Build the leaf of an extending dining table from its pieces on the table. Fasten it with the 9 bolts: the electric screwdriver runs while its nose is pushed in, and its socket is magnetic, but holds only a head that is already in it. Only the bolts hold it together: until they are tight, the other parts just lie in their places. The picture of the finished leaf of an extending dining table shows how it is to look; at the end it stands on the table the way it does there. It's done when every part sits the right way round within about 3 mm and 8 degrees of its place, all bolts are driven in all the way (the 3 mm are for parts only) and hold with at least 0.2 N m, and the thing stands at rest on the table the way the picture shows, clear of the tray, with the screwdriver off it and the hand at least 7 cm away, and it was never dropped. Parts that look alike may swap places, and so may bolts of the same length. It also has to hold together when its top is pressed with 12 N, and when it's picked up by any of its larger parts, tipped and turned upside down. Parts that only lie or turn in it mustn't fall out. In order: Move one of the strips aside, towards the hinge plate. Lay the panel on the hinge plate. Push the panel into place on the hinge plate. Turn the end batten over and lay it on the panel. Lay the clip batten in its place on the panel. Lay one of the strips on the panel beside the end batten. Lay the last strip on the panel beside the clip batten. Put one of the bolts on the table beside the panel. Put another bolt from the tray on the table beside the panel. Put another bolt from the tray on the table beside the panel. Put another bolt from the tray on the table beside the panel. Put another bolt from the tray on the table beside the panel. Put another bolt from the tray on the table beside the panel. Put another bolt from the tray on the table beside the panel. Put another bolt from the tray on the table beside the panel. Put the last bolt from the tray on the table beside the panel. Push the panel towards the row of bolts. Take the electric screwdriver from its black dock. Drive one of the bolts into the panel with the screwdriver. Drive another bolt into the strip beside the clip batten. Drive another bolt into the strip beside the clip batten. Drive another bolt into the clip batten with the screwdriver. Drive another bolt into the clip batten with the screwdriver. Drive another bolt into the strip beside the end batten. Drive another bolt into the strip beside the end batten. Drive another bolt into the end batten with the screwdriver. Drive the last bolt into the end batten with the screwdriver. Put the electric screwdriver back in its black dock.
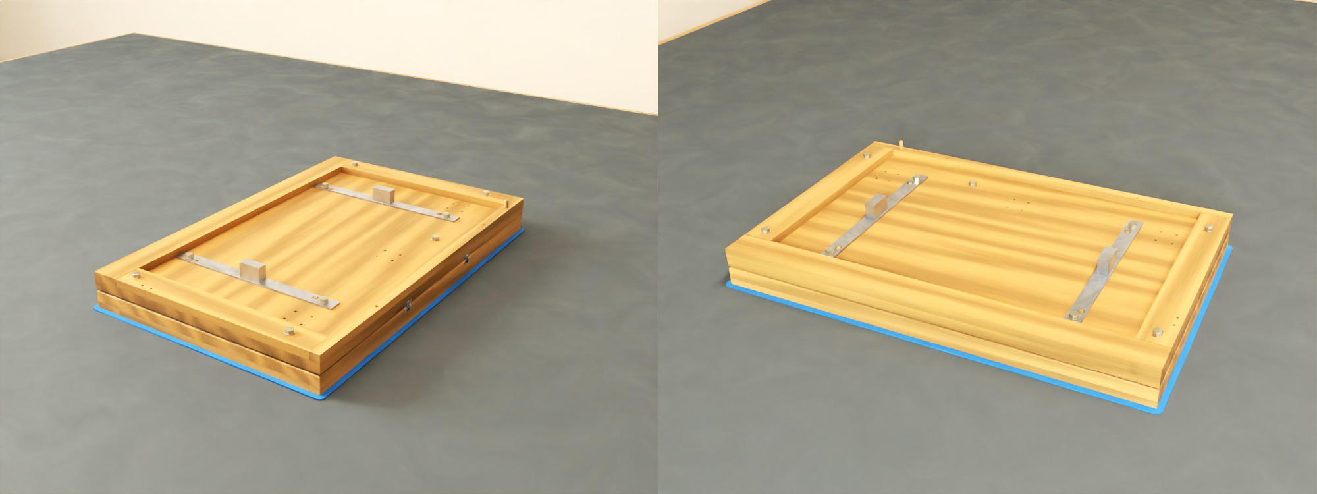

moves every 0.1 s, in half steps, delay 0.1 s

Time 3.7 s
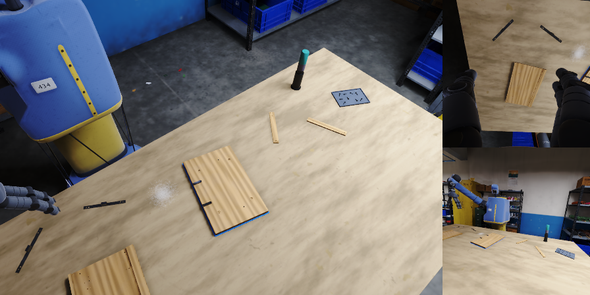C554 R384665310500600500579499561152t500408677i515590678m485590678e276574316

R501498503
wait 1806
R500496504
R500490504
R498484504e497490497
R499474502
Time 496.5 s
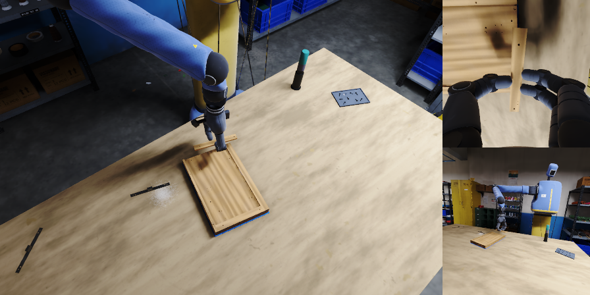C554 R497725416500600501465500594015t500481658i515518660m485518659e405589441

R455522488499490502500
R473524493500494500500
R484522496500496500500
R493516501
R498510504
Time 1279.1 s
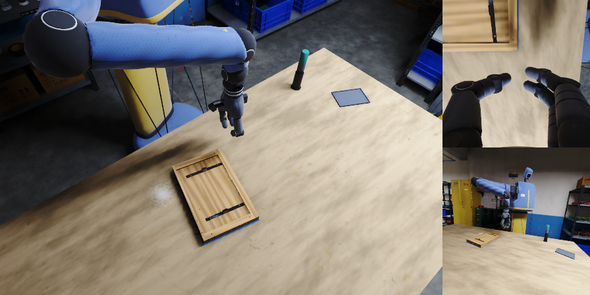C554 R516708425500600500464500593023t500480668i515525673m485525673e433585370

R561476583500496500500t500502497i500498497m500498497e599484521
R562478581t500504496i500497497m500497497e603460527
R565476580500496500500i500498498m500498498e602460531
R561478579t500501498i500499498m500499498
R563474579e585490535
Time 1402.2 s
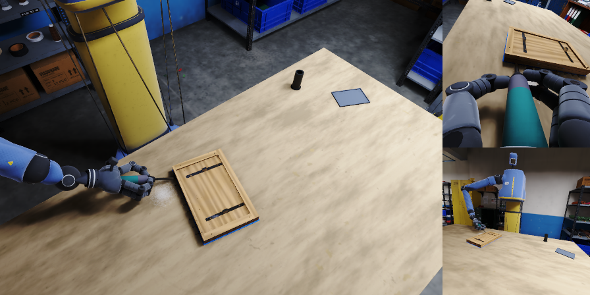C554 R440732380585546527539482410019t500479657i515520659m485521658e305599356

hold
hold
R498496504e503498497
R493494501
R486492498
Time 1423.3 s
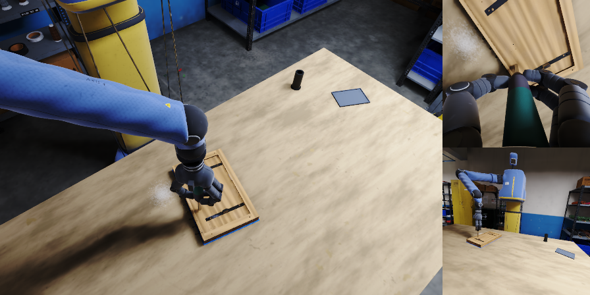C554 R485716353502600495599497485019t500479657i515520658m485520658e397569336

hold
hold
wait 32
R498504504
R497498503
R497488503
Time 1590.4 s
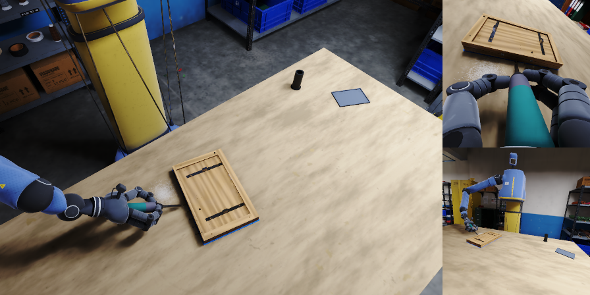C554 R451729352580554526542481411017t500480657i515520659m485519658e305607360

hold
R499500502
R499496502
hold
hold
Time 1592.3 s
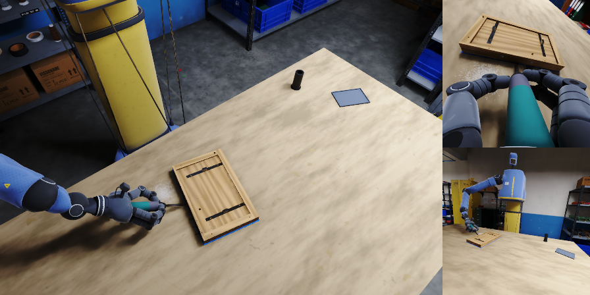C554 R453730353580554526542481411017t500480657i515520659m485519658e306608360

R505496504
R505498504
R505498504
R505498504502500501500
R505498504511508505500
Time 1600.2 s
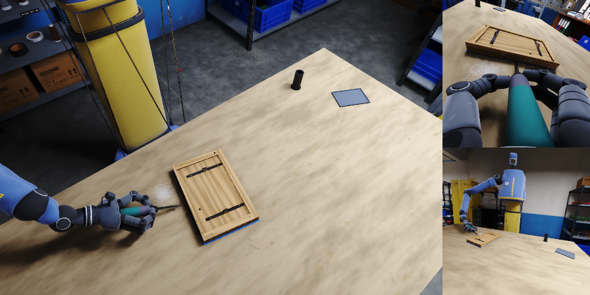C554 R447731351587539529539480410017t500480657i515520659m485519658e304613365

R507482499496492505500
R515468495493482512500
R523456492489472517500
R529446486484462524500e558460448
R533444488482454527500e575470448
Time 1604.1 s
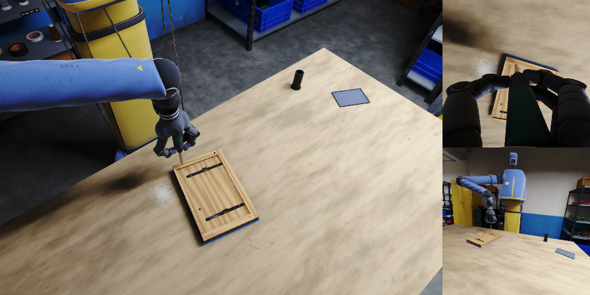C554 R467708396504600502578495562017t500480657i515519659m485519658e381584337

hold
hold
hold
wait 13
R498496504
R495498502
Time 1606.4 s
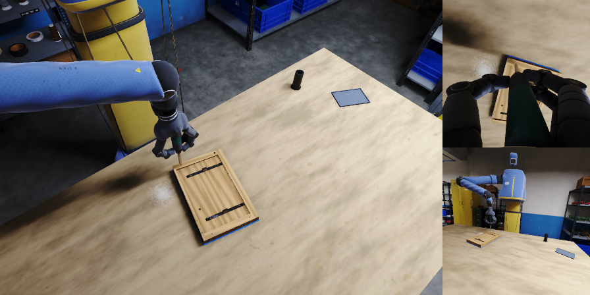C554 R466709396504600502578495562017t500480657i515519659m485519658e380585337

R501496503
R499494502
hold
R501496503
hold
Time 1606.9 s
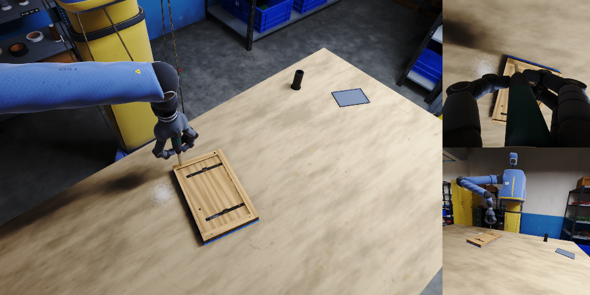C554 R466710396504600502578495562017t500480657i515519659m485519658e380586337

hold
hold
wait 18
R500496504
R500496506
R498496506
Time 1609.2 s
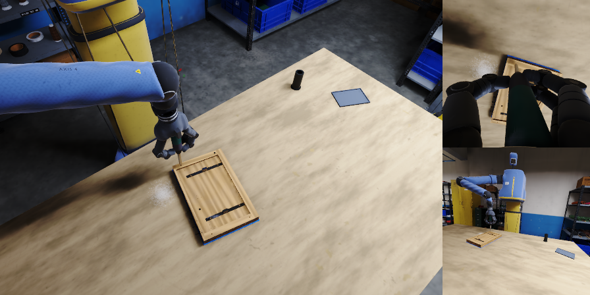C554 R466710396504600502578495562017t500480657i515519659m485519658e380586337

R499496502
R502496501
hold
hold
R499496502
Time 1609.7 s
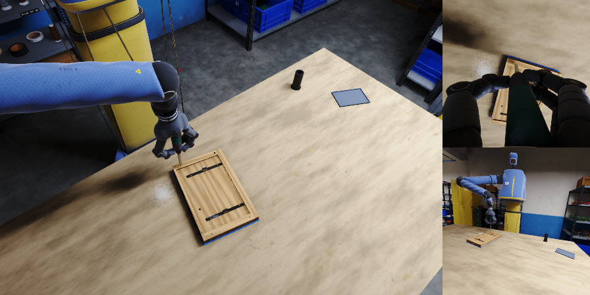C554 R466710396504600502578495562017t500480657i515519659m485519658e380586337

R499498502
R499500502
R499504502
R499508502
R501492503
R501484503
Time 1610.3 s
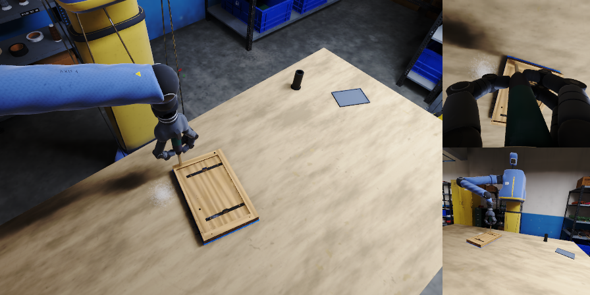C554 R466711396504600503578495562017t500480657i515520659m485519658e379587337

hold
hold
hold
hold
hold
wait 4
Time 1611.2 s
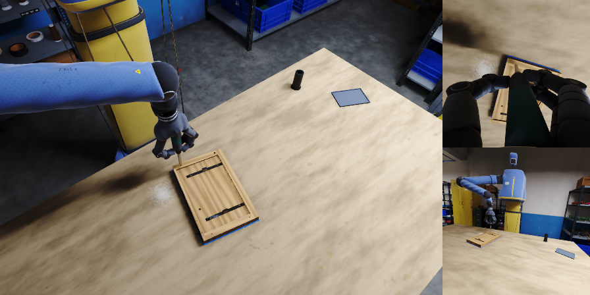C554 R466710396504600502578495562017t500480657i515520659m485519658e380586337

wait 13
R500496504
R500496506
hold
hold
hold
R502496501
hold
hold
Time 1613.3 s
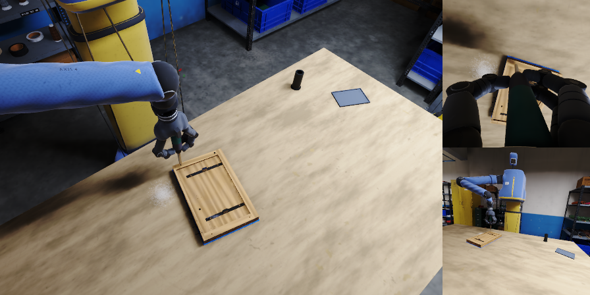C554 R466710396504600502578495562017t500480657i515520659m485519658e380586337

R498496504
R498498504
R499502502
R499506502
R499506502
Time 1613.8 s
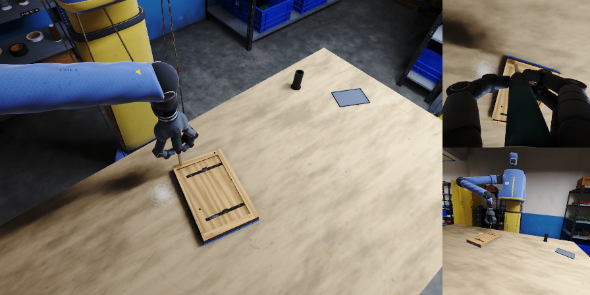C554 R466710396504600502578495562017t500480657i515520659m485519658e380586337

R499506502
hold
R501494503t500513492
hold
hold
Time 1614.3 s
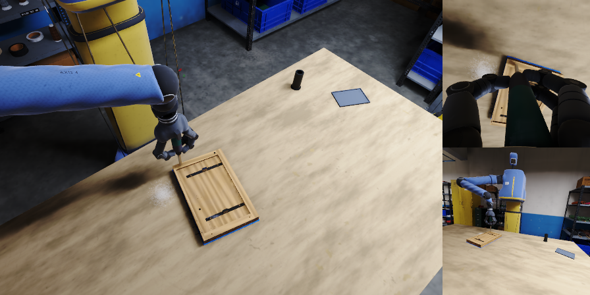C554 R466712396504600503578495562017t500480657i515520659m485519658e379587337

R498496504
hold
hold
hold
hold
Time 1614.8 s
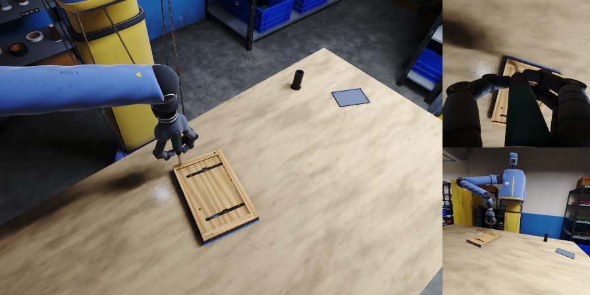C554 R466712396504600502578495562017t500480657i515520659m485519658e379587337

R501502503
R501506503
R499508502
hold
hold
R499504502
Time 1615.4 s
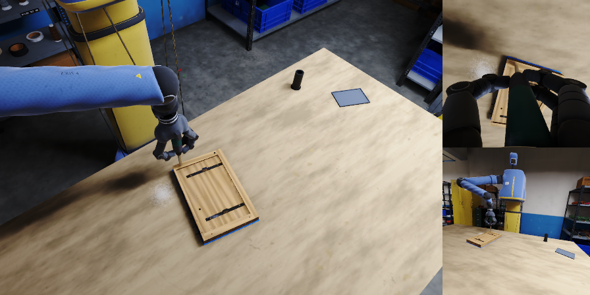C554 R466713396504600502578495563017t500480656i515520659m485519658e379588338

hold
R498506504
hold
hold
R499504502
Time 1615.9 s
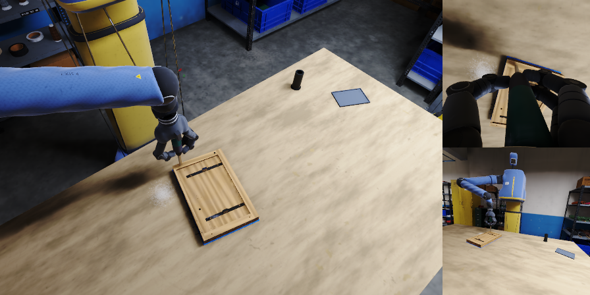C554 R466713396504600502578495563017t500480656i515520659m485519658e379588338

R499506502
hold
hold
hold
R499506502
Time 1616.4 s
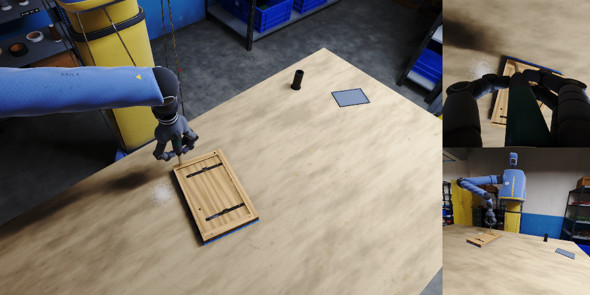C554 R466713396504600503578495563017t500480656i515520659m485519658e379588338

hold
hold
hold
R499506502
hold
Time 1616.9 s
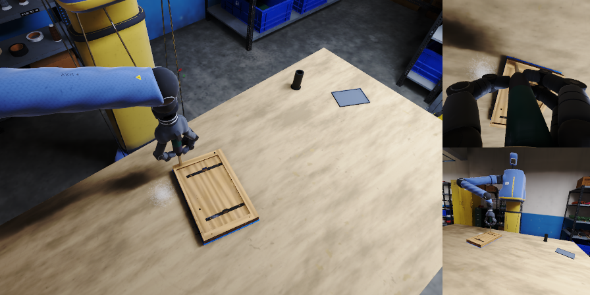C554 R466713396504600503578495563017t500480656i515520659m485519658e379588338

hold
hold
R500506504
hold
R499506502
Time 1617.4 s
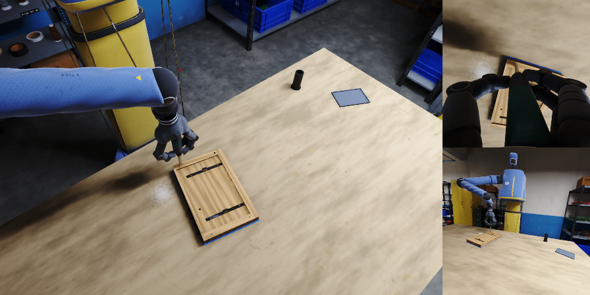C554 R466714396504600503578495563017t500480656i515520659m485519658e379589338

hold
hold
hold
R499506502
hold
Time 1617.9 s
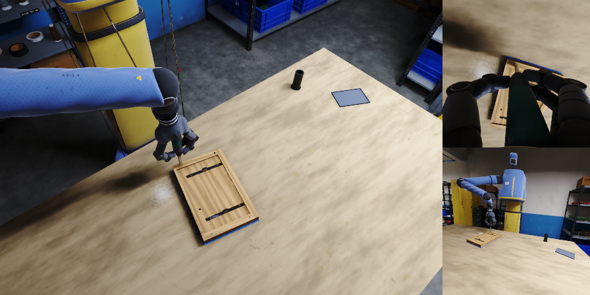C554 R466714396504600502578495563017t500480656i515520659m485519658e379589338

hold
R499506502
hold
hold
R499506502
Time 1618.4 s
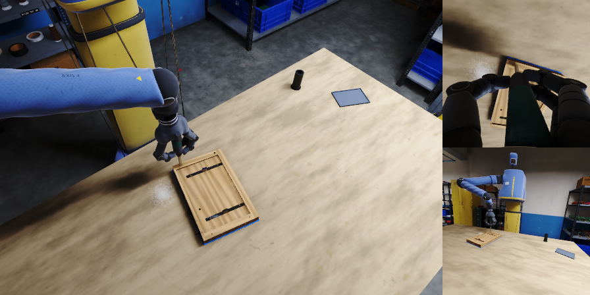C554 R466714396504600503578495563017t500480656i515520659m485519658e379589338

hold
hold
Rt500513493i500490496
hold
hold
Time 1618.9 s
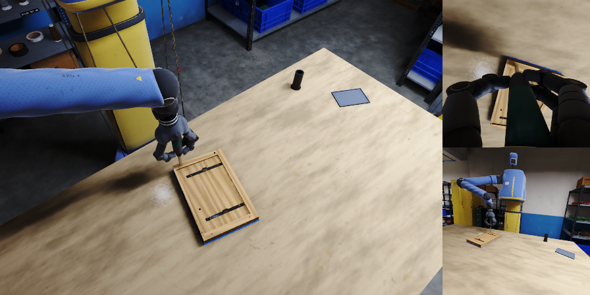C554 R466714396504600503578495563017t500480656i515520659m485520658e379589338

hold
hold
hold
hold
hold
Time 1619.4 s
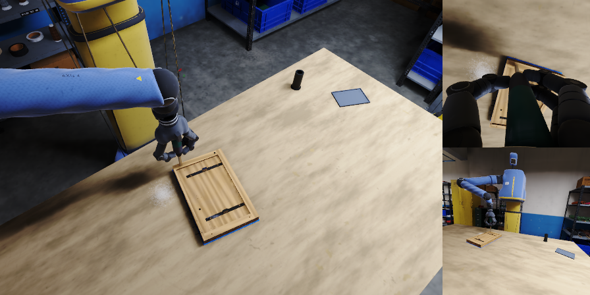C554 R466714396504600503578495563017t500480656i515520659m485520658e379589338

hold
hold
R500500504
R499490502
R500478500
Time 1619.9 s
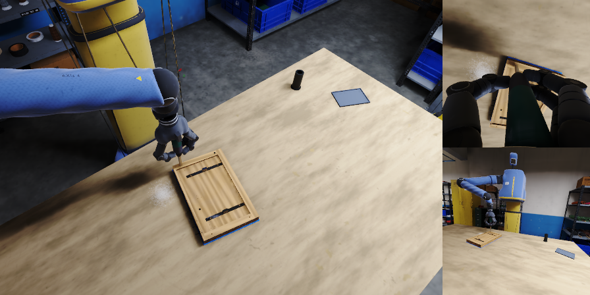C554 R466714396504600502578495563017t500480656i515520659m485519658e379589338

R500474494502506501500
R503468482507518505500
R505472467511530509500
R507480451517540511500
R506486438521546513500
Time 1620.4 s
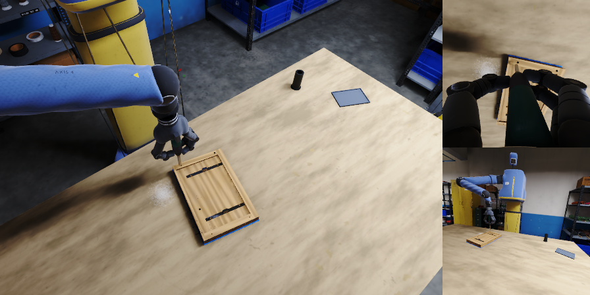C554 R466709392502600507585495553017t500480657i515520659m485520659e377586337

R506488433521548511500e469490496
R504490432522548509500
R500494431523550507500
R494500431524550505500
R491502432523548503500
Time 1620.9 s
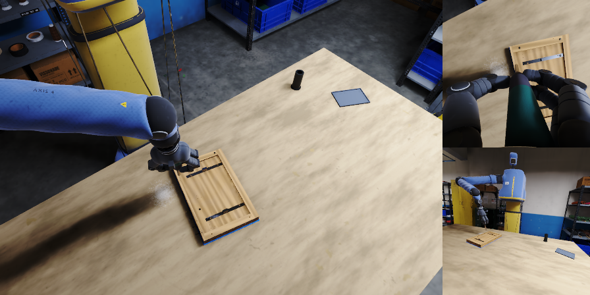C554 R467707373500596529600498507017t500480657i515520659m485520659e366585336

R487504432524548499500
R486506434524548499500
R481508434523550496500e436518509
R482510439523550492500
R476512443522550489500
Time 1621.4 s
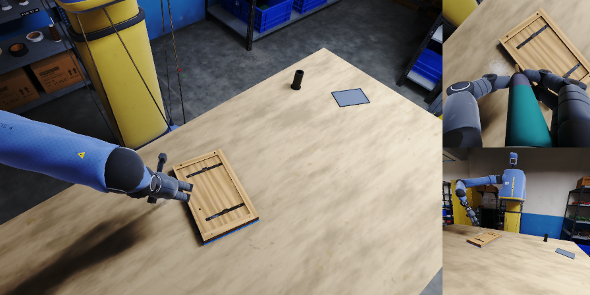C554 R464708357515588545594501467017t500480657i515520659m485520658e354588338

R474514446522548489500
R473516450520550487500
R475520460519550484500
R473524476518548483500e412530536
R476530497516546483500
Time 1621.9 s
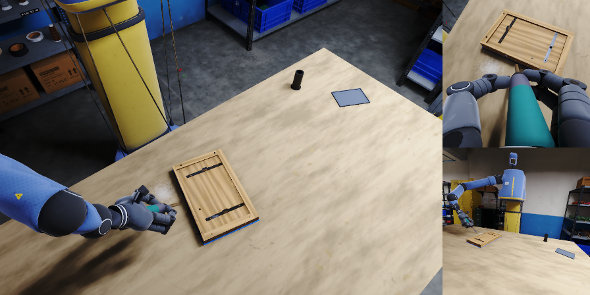C554 R458714342547574548568504427017t500480657i515520659m485520658e328598346

R476536512512548481500e407532549
R476542523511550479500e411528550
R477540525511548479500e423524546
R481536525509540482500
R488530519506528485500
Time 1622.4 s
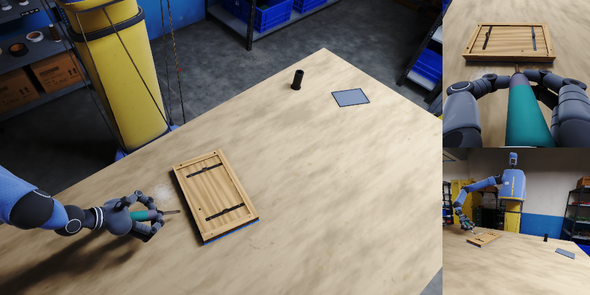C554 R453723343572561533538506408017t500480657i515520659m485520658e310602355

R494524510504516491500
R498518506502508496500
R502510505
R502504505
hold
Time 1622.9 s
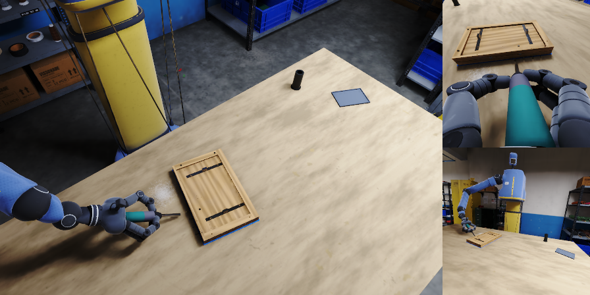C554 R451729345580555525525508403017t500480657i515520659m485520658e305608361

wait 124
Ri500489495
hold
hold
hold
hold
hold
hold
hold
hold
hold
hold
hold
hold
hold
hold
hold
hold
hold
hold
hold
hold
hold
hold
hold
hold
hold
hold
hold
hold
hold
hold
hold
hold
hold
hold
hold
hold
hold
hold
hold
hold
hold
hold
hold
hold
hold
hold
hold
hold
hold
hold
hold
hold
hold
hold
hold
hold
hold
hold
hold
Rm500488493
hold
hold
hold
hold
R502496505
R504494506501500503500
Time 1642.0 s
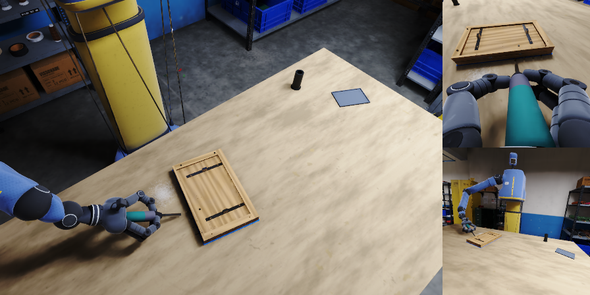C554 R451730345580555525525507403017t500480657i515520659m485520658e306609361

R506494507504502502500
R509494506
R510496508502502501500
R509494506503502503500
R505498504
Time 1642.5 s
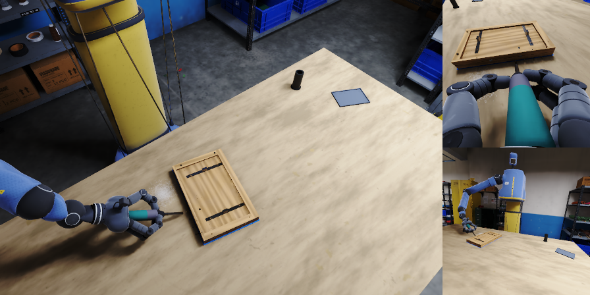C554 R454729346579555525523511403017t500480657i515520659m485520658e307610361

R503500503500500500500
R501502503
R501500503
R499494502m500488494
hold
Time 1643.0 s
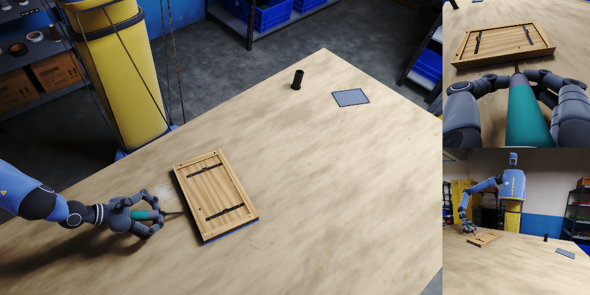C554 R454730346580555525523511403017t500480657i515520659m485520658e307610361

R501494503
hold
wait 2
R499494502
R501492503
R503492503
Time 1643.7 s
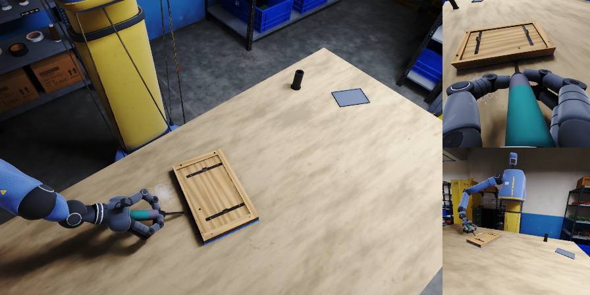C554 R454729346580555525523511403017t500480657i515520659m485520658e307610361

R505494504
R507494505
R507496505
R505496504
R505496504
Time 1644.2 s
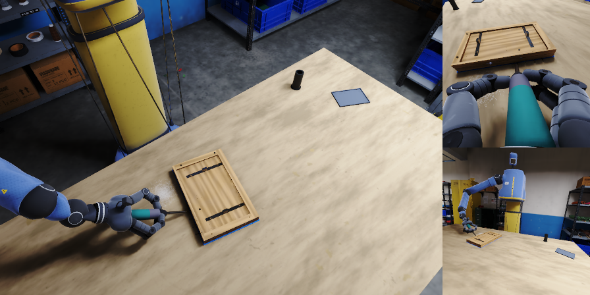C554 R455729347580555525523511403017t500480657i515520659m485520658e307610361

R505494504
R505496504
R505496504
hold
R503496503
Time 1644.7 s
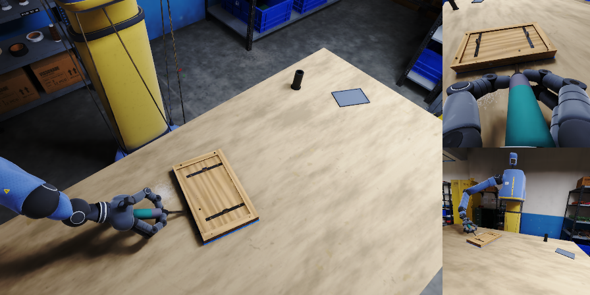C554 R457729347580555525523511403017t500480657i515520659m485520658e308611361

hold
R503498503
R503498503509506504500
R503498503522516509500
R503498503502502501500
